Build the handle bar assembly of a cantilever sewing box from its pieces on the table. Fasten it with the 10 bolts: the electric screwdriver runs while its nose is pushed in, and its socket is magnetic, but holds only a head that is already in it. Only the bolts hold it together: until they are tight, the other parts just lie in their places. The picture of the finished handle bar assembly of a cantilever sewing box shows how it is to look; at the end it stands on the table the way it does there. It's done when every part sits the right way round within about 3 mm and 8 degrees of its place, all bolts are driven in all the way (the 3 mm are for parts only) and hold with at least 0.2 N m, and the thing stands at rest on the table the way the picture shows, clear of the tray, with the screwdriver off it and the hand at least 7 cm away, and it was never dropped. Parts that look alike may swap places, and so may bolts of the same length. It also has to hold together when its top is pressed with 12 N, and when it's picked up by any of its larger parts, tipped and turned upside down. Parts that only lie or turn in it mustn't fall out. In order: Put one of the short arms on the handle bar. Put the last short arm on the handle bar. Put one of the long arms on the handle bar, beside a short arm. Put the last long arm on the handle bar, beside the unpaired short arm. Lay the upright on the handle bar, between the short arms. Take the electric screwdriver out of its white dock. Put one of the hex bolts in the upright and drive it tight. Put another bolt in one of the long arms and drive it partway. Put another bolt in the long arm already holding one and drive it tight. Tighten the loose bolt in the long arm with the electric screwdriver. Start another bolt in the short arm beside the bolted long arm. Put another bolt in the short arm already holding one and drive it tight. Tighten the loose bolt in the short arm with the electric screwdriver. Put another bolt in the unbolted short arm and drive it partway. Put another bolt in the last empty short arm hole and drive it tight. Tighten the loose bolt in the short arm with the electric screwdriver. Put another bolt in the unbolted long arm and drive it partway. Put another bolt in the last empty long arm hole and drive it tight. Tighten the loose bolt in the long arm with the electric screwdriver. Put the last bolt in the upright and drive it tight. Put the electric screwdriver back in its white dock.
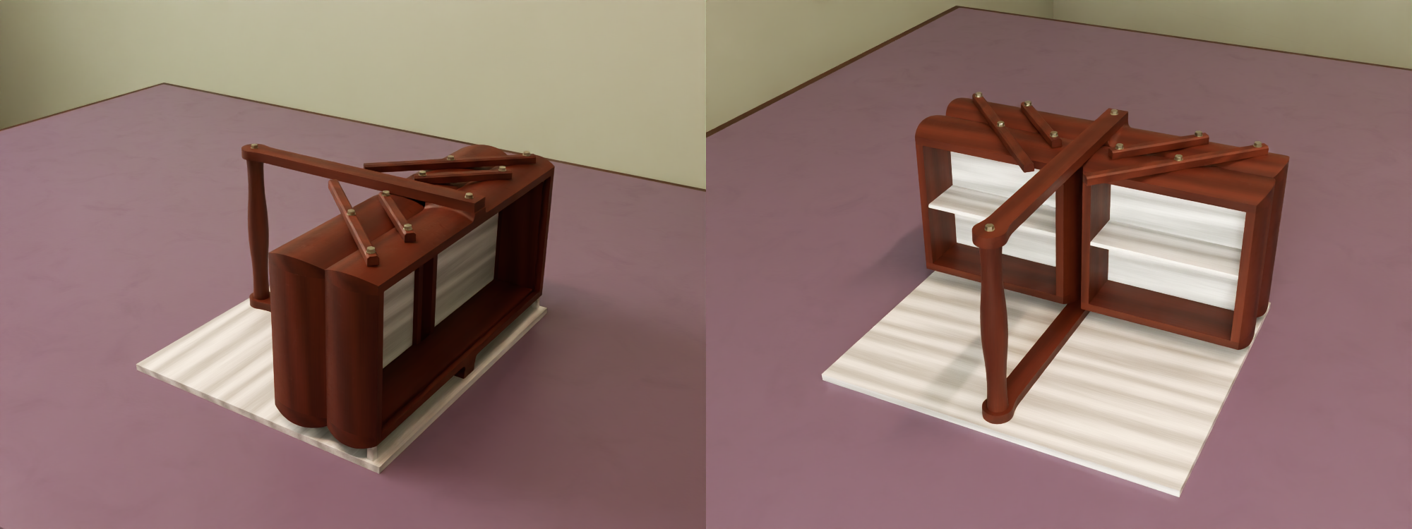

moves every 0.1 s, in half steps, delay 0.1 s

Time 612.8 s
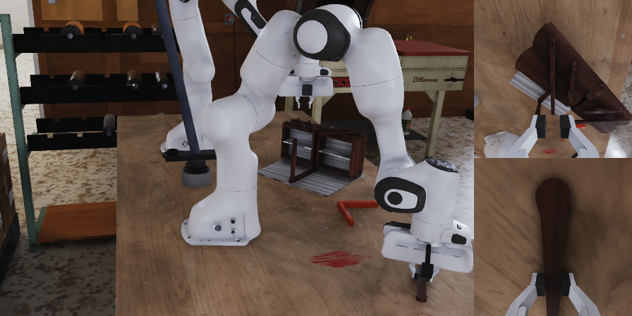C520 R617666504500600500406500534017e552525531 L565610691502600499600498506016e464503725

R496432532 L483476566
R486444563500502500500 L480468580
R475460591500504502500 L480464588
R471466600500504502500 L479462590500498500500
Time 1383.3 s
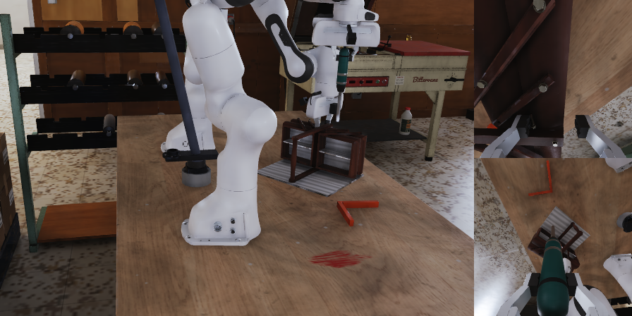C520 R584558634500600500400500504030e491504558 L584628696498600498565503576054e496509732

hold
hold
hold
hold
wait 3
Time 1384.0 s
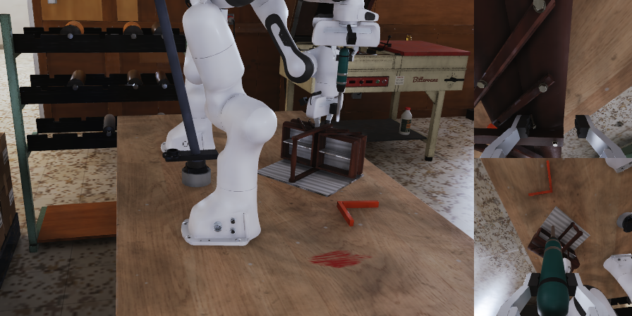C520 R584558634500600500400500504030e491504558 L584628696498600498565503576054e496509732

hold
hold
hold
hold
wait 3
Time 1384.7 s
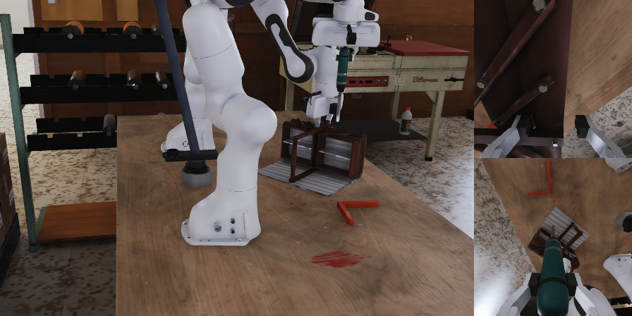C520 R584558634500600500400500504030e491504558 L584628696498600498565503576054e496509732

hold
hold
hold
hold
